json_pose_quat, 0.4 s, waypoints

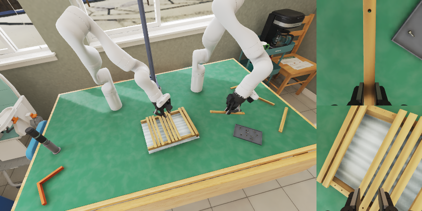R 333 12 113, 6 31 -95, 52 -82 -24, 28. L 411 382 98, -6 -24 -97, 99 -14 -3, 15. Camera 908 -96 795, -69 8 -72, 21 97 -10
{"right": {"position": [0.333, 0.012, 0.113], "rotation": [0.145, -0.951, -0.264, -0.073], "gripper": 0.028}, "left": {"position": [0.411, 0.382, 0.098], "rotation": [0.071, 0.748, 0.652, -0.103], "gripper": 0.015}}

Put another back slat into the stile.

{"right": {"position": [0.355, -0.003, 0.128], "rotation": [0.232, -0.859, -0.416, -0.190]}, "left": {"position": [0.406, 0.312, 0.128], "rotation": [0.165, 0.786, 0.564, -0.193], "gripper": 0.000}}
